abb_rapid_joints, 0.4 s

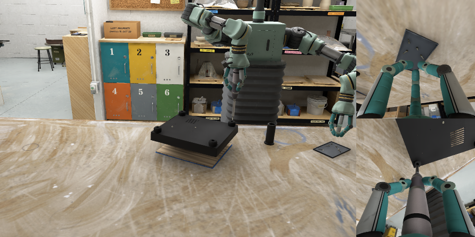R joints 116 30 -118 88 -93 91 9, 547 -174 285, 0 3 -100, -97 -25 -1, 23, tips 0 -18 145, 21 11 146, -14 8 145. L joints 58 53 -68 96 -138 86 106, 545 308 76, 24 -13 -96, 2 99 -13, 12, tips 0 14 147, 12 -7 147, -12 -7 146. Torso joints 379. Base. Camera 1805 -383 641, -93 -3 -38, -4 100 1
T_ROB_R: MoveAbsJ [115.7,29.7,-117.9,87.9,-92.6,90.5,8.6], vmax, fine, tool0;
T_ROB_R: g_MoveTo 22.7;
T_ROB_R: Set_thumb [0.0,-17.8,144.7];
T_ROB_R: Set_index [21.3,11.0,146.4];
T_ROB_R: Set_middle [-14.4,7.7,145.4];
T_ROB_L: MoveAbsJ [58.4,53.4,-68.1,96.4,-137.5,85.9,105.6], vmax, fine, tool0;
T_ROB_L: g_MoveTo 11.9;
T_ROB_L: Set_thumb [0.0,13.8,146.6];
T_ROB_L: Set_index [12.3,-6.9,146.7];
T_ROB_L: Set_middle [-12.0,-6.9,146.4];
Set_torso [378.6];
Set_base [0.0,0.0,0.0];

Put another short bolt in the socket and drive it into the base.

T_ROB_R: MoveAbsJ [115.8,29.7,-117.9,87.9,-92.6,90.6,8.6], vmax, fine, tool0;
T_ROB_R: g_MoveTo 22.3;
T_ROB_R: Set_thumb [0.0,11.1,126.8];
T_ROB_R: Set_index [-20.7,-12.0,111.4];
T_ROB_R: Set_middle [22.6,-8.3,115.4];
T_ROB_L: MoveAbsJ [56.1,52.8,-67.2,93.9,-138.2,84.1,109.0], vmax, fine, tool0;
T_ROB_L: Set_thumb [0.0,13.4,146.8];
T_ROB_L: Set_index [12.4,-7.1,146.6];
T_ROB_L: Set_middle [-11.7,-7.4,146.4];
